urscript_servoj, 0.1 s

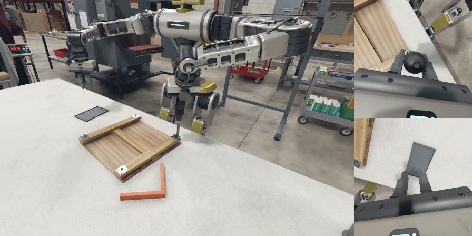R joints 65 65 -73 108 79 -88 6, 410 -311 172, 0 0 -100, 58 -82 0, 24. L joints 88 58 -105 118 108 -70 -82, 313 164 181, -30 -31 -90, -71 71 -1, 36. Torso joints 456. Base. Camera 857 522 481, -73 -49 -48, -58 82 4
servoj([1.1382, 1.1407, -1.2705, 1.8810, 1.3748, -1.5341, 0.1022]) # right
rq_move(200) # right
servoj([1.5441, 1.0093, -1.8290, 2.0579, 1.8833, -1.2240, -1.4256]) # left
rq_move(173) # left
set_torso([0.456])
set_base([0.000, 0.000, 0.0000])

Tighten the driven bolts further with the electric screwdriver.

servoj([1.1391, 1.1397, -1.2704, 1.8802, 1.3752, -1.5353, 0.1023]) # right
servoj([1.5447, 1.0011, -1.8341, 2.0522, 1.8706, -1.2307, -1.4158]) # left
rq_move(197) # left
set_base([0.000, 0.000, 0.0001])
